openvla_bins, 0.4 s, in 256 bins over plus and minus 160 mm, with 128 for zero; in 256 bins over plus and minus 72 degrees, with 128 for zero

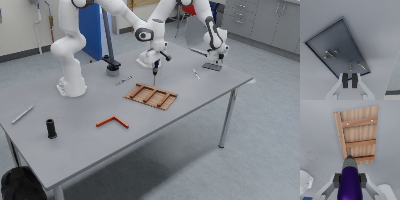R 36 -231 1779, -3 84 53, -56 43 -71, 35. L 547 -314 2280, -5 84 54, 82 -27 50, 7. Camera 986, 4 -84 -54

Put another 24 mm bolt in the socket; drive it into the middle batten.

128 128 128 128 128 128 1 128 130 129 128 128 127 27
